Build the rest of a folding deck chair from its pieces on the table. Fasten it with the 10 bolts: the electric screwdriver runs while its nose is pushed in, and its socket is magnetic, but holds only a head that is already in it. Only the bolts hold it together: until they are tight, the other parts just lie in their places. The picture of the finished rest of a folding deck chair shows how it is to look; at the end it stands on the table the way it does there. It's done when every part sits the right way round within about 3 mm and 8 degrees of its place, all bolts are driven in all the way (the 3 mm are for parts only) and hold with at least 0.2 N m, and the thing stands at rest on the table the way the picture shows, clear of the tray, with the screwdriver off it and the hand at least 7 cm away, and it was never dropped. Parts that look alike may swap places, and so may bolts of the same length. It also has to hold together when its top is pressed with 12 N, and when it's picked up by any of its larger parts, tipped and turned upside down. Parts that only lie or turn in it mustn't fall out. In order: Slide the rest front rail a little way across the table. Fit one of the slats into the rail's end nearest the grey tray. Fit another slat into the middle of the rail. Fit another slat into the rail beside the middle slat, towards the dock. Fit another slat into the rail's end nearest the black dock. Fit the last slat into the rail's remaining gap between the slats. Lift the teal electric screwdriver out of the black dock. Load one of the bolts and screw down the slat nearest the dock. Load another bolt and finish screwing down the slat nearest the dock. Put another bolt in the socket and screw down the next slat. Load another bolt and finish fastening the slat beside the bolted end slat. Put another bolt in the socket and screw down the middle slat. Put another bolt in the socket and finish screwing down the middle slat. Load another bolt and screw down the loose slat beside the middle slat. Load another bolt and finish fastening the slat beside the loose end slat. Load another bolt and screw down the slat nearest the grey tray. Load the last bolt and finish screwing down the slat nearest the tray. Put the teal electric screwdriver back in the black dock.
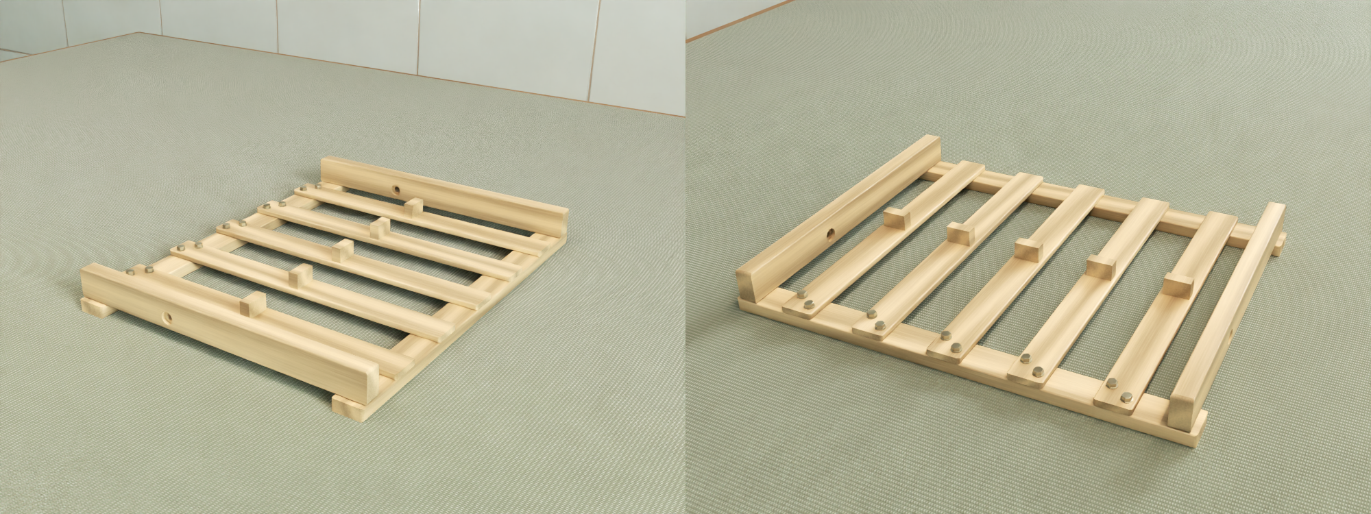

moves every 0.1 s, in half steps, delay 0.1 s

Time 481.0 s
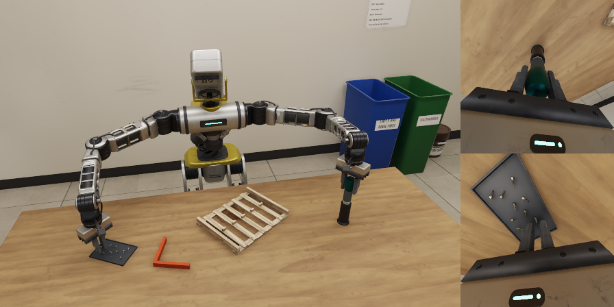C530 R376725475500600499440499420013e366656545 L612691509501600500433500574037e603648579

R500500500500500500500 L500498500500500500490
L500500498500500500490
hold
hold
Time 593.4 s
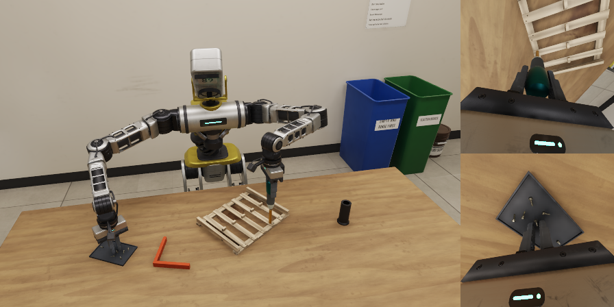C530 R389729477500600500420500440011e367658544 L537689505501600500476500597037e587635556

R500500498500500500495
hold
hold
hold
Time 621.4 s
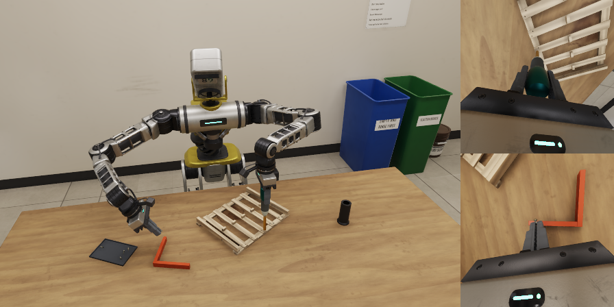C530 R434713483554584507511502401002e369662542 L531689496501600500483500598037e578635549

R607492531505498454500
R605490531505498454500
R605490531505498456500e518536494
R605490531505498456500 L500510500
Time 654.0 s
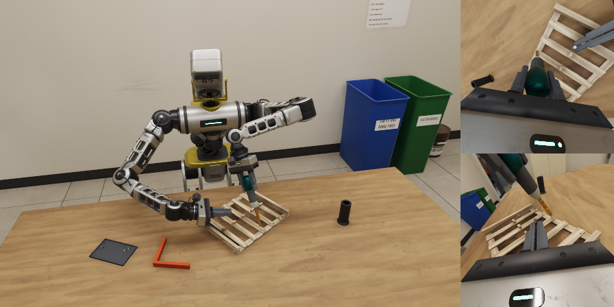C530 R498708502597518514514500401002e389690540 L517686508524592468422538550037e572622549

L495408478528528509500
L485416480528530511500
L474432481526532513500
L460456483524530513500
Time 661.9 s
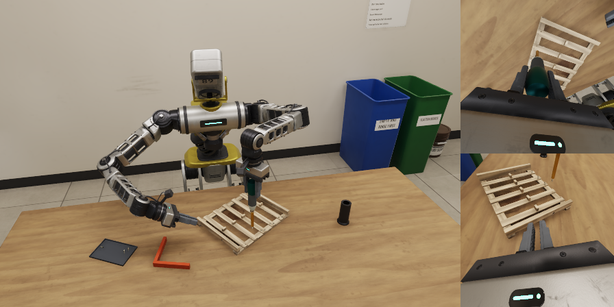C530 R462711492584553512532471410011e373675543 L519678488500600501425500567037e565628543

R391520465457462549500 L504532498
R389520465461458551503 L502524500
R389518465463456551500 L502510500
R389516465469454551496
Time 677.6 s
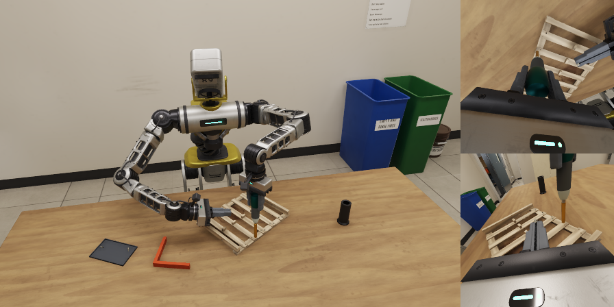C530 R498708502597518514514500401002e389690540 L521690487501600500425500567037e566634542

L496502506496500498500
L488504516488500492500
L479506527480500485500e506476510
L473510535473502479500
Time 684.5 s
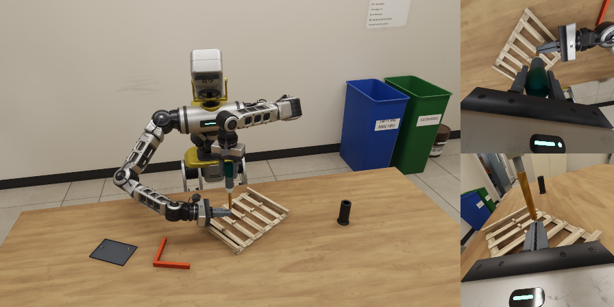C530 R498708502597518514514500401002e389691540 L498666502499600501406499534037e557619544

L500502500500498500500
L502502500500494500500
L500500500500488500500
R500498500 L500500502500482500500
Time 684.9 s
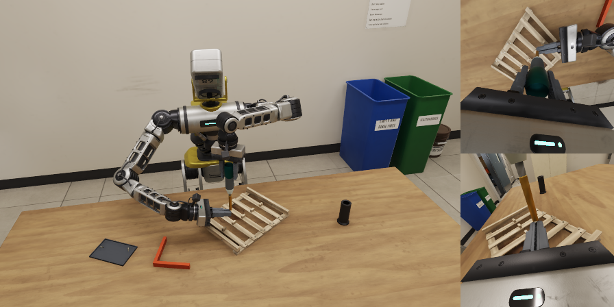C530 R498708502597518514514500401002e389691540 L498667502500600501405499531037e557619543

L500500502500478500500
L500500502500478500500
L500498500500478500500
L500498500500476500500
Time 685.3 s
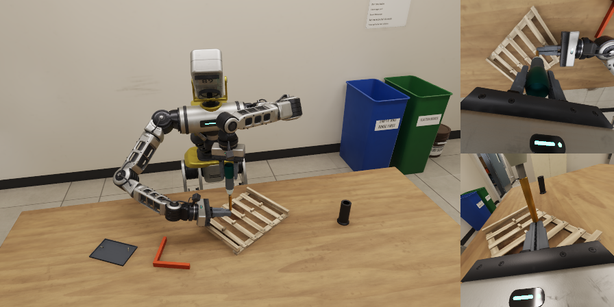C530 R498708502597518514514500401001e389691540 L498667502499600500401499515037e557619544

L500498500500478500500
L500498500500488500500
hold
hold
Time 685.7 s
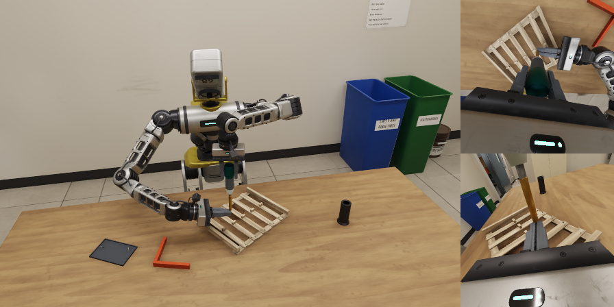C530 R498708502597518514514500401001e389691540 L498667502499600500400499503037e557618544

hold
hold
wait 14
R500500500500500500515
R500500500500500500510
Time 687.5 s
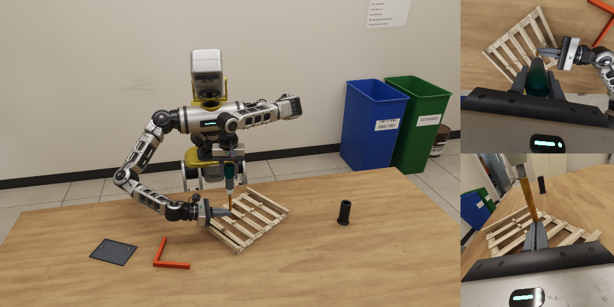C530 R498708502597518514514500401001e389691540 L498667502499600500400499503037e557618544

hold
hold
R498500500 L502498500
R484498500 L510492500
R466496495 L522488497
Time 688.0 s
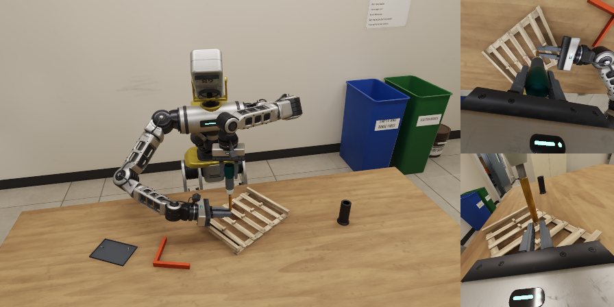C530 R498708502597518514514500401011e389691540 L498667502499600500400499503037e557618544

R444494490498500502500 L537500481
R426494484494498504500 L549520463
R413504478480494515500 L555536451
R405512473461490529500e456448505 L555538447
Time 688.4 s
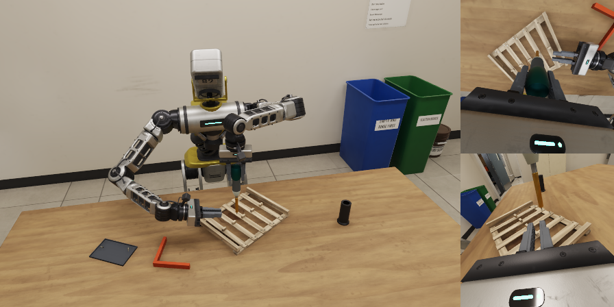C530 R486707500597520514515498401011e382688543 L506669498499600500400499503037e561620545

R401518471449482539500 L549538453
R397522469443476544500 L537536463
R395524467443470546500 L523536477
R395520469447466549500 L512534488
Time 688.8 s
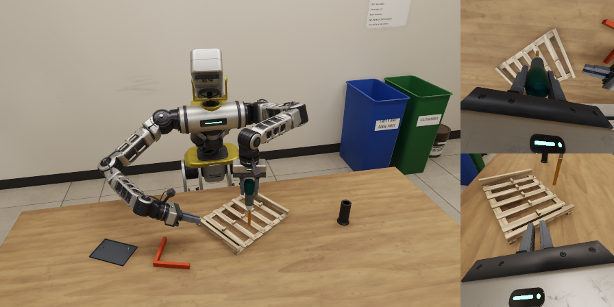C530 R465711494586550513531470410011e374677544 L516677488499600500400499503037e563626543

R395518469451460551500 L506530494
R395518467455456551503 L502526500
R393518467461452551500 L500514502
R391516469465448551500
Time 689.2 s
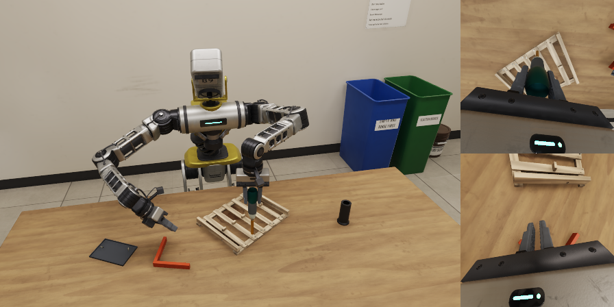C530 R442715487558581509567458439012e371669543 L518685486499600500400499503037e564629542

R389514469471446551496 L500498500
R391514469475446551500e502474490
R397514469483452546500
R405514471489460538500
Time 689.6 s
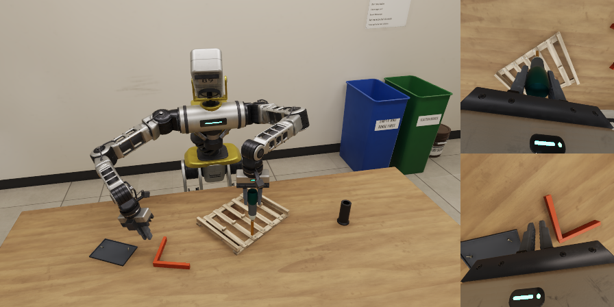C530 R417718480521598504596480480010e371663541 L518685486499600500400499503037e564630542

R429520478493474524500
R454526487498488512500
R478530493
R496528498
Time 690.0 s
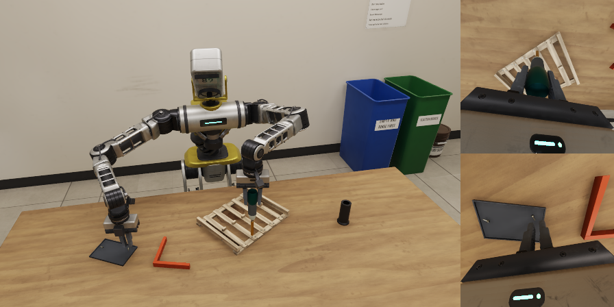C530 R401722475501600501600499501010e371662541 L518685487499600500400499503037e564630542

R502518500
R500506500
hold
hold
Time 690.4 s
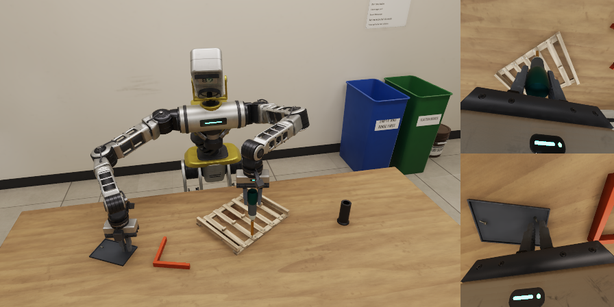C530 R400726475501600501600499501010e372663540 L518685487499600500400499503037e564630542

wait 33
L498500500
hold
L498502500
L500502500
L500502500
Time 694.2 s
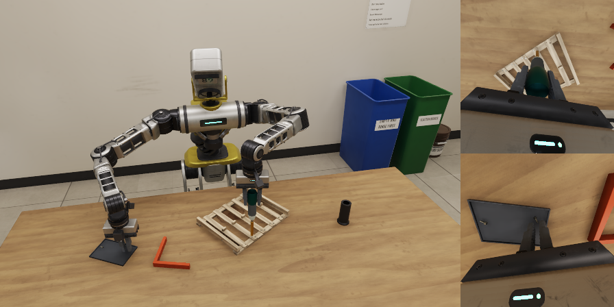C530 R400726475501600501600499501010e372663540 L518686486499600500400499503037e564630542

L500502500
L500500500
hold
hold
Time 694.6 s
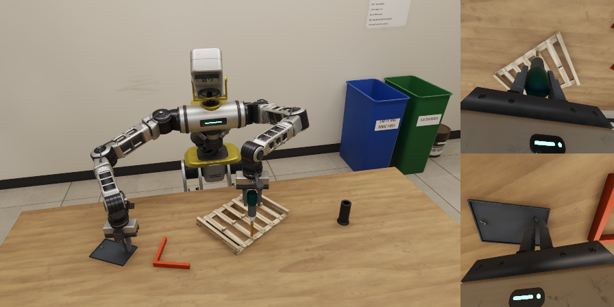C530 R400726475501600501600499501010e372663540 L518687486499600500400499503037e564630542

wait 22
R500506500 L500500500
R500514502 L500506500
R500516502 L500510500
R500510502500500502497 L502512500
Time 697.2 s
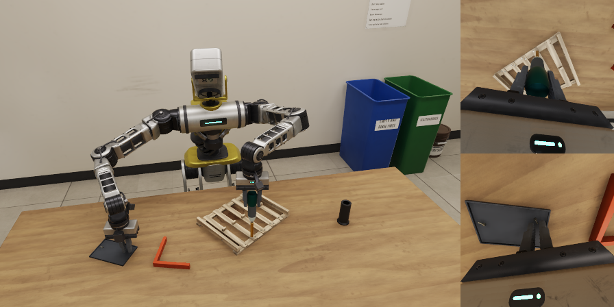C530 R400727475501600501600499501010e372664541 L517687486499600500400499503037e564630542

R500506500500500500504 L500512500
L500512500
R500500500500500500500 L500512500
R500500500500500500495
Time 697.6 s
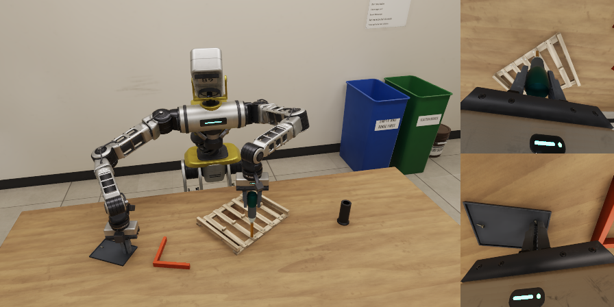C530 R400729475501600501600499501004e372664541 L518688487499600500400499503037e564631542

hold
hold
hold
hold
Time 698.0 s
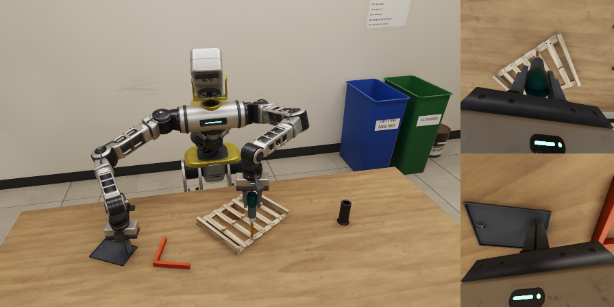C530 R400729475501600501600499501002e372664541 L518688487499600500400499503037e564631542

hold
hold
L500510500
hold
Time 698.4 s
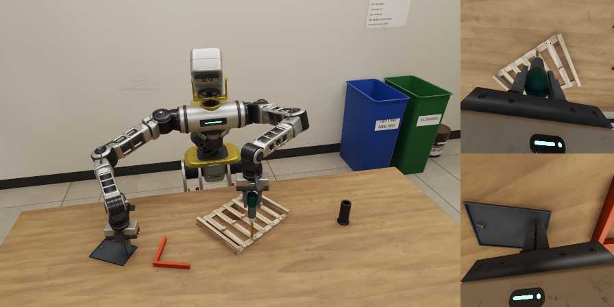C530 R400729475501600501600499501002e372664541 L518689487499600500400499503037e564631542

R500490500
R500472500
R512452504500502498500 L500510500
R530436509500506494500
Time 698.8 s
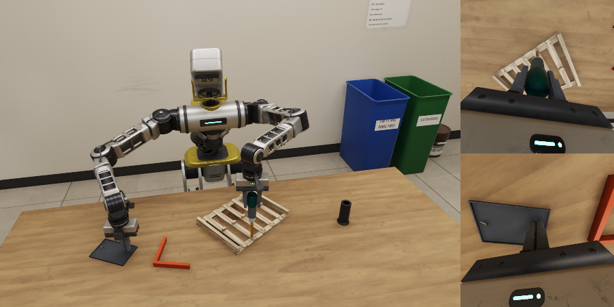C530 R400725476501600501600499501002e371663541 L517689487499600500400499503037e564631542

R562444518504518482500
R593472527511534468500
R613492531517546456500
R621496531521552451500 L500510500
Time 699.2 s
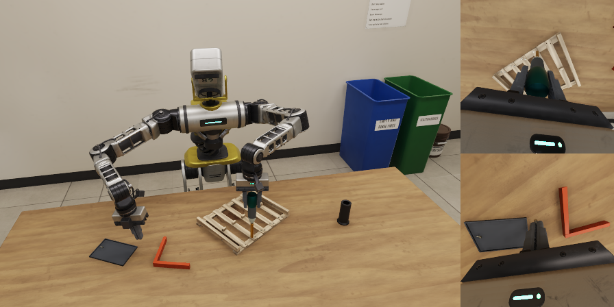C530 R416715480518598503597483482002e371662541 L517689487499600500400499503037e564631542

R621494531527552449500
R621492531533550449500e504524502
R619490531537548449500 L500510498
R617490531541546451500 L502510498
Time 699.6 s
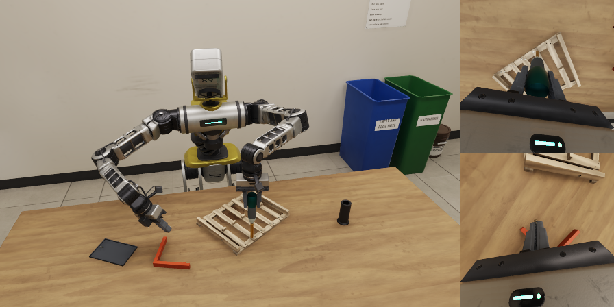C530 R442714487555583509571460442002e372667542 L517689487499600500400499503037e564631542

R615490531547542451500
R613488531551538451500 L500510500
R613488529555532451500
R613488529557528452500 L500510500
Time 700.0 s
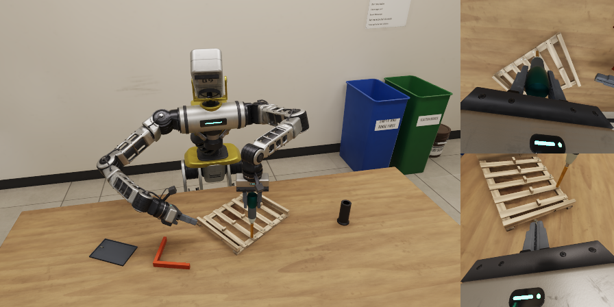C530 R464711493581558513539465415002e375676542 L518689486499600501400499503037e564632542

R611488527553522457500
R605490527545514467500e548550495 L500512500
R589492522531508477500
R569496520514504488500
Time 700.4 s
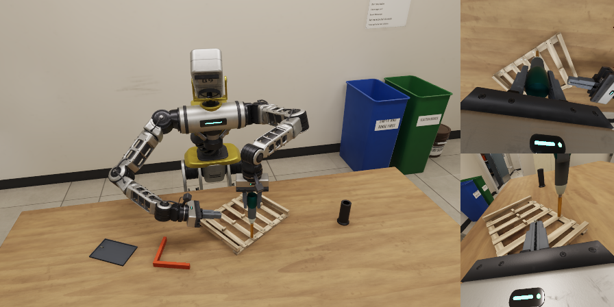C530 R491708500596522515516496401002e384688541 L517689486499600500400499503037e564632542

R542500513506502496500
hold
R502500500
hold
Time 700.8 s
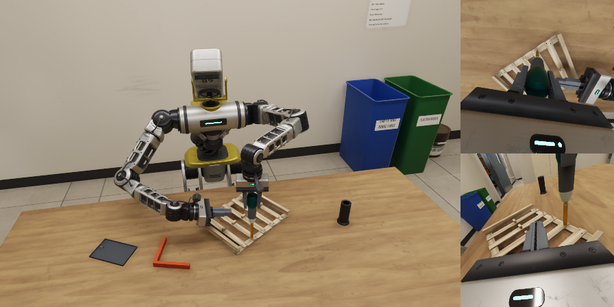C530 R498708502597518514514500401002e390691540 L517689486499600500400499503037e564632542

hold
hold
hold
hold
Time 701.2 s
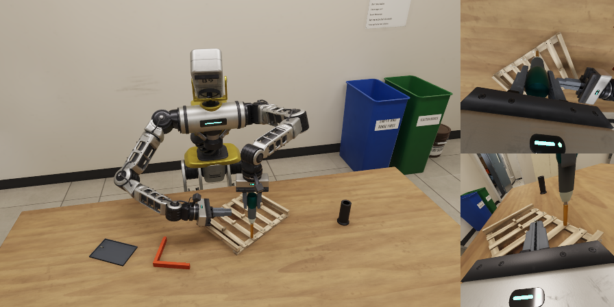C530 R498708503597518514515500401002e390691540 L517689486499600500400499503037e564632542

hold
L500510500
hold
hold
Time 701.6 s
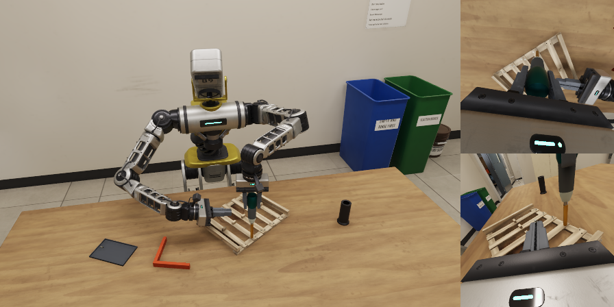C530 R498708503597518514515500401002e390691540 L517689486499600500400499503037e564632542

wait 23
L500508500
L500504500
L496500504496500498500
L488502516488500492500
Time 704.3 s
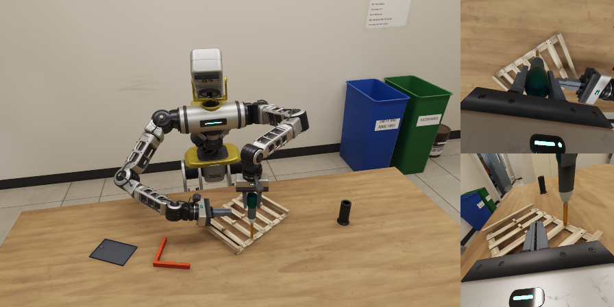C530 R498708502597518514515500401002e390691540 L517689486499600500400499503037e564632542

L479506527478500485500e506472510
L473508535471500479500
R500502500 L471512539469500477500
L471516537471500477500
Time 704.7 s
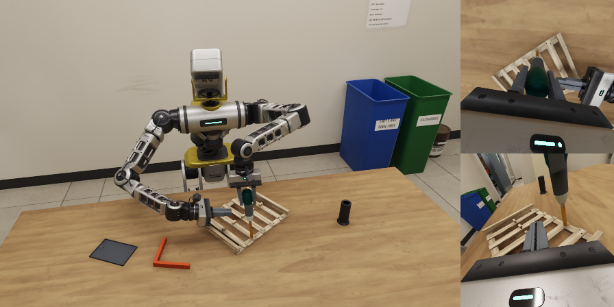C530 R498708502597518514515500401002e390691540 L514689491508599488400508502036e564626544

L475512533474500481500
L481504524482500488500
L490490514490502494500
L496472504498502498500
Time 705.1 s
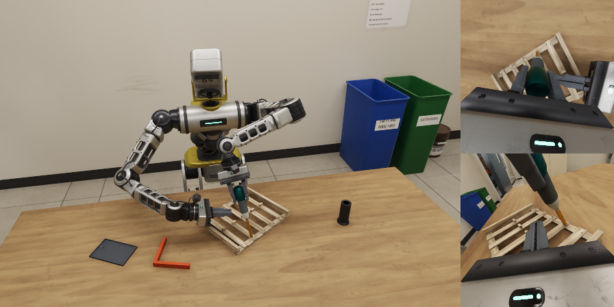C530 R498708502597518514515500401002e390691540 L508691499524591467403525499037e559621543

L502456498506508500500
L506438490516518502500
L508424484524526505500
L506416482528530507500
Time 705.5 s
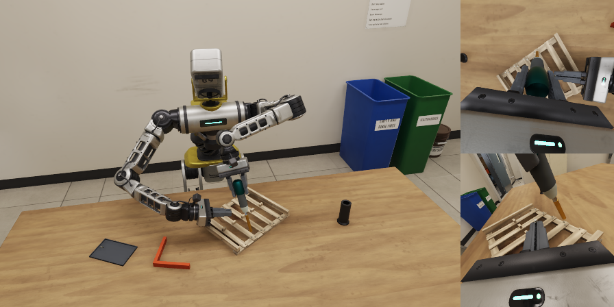C530 R498708502597518514515500401002e390691540 L508683498522593469403525507037e561618545

L502418486528530509500
L496430494526532511500
L486448502524534513500
L476466509524534515500
